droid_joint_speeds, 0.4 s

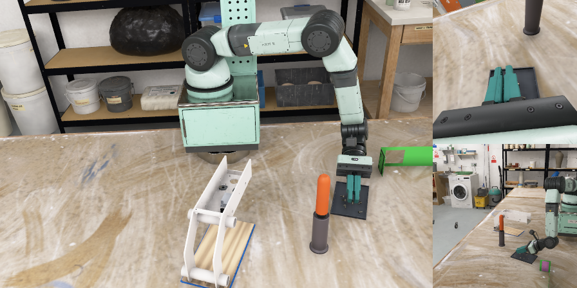R joints -66 73 8 95 -95 68 -15, 335 375 801, 87 -17 -47, -19 -98 0, 6. Camera 1247 88 1579, -84 -8 -54, -4 100 -8

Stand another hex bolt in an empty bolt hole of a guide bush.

[0.17, -0.21, 0.12, 0.09, 0.29, -0.07, -0.12, 1.00]
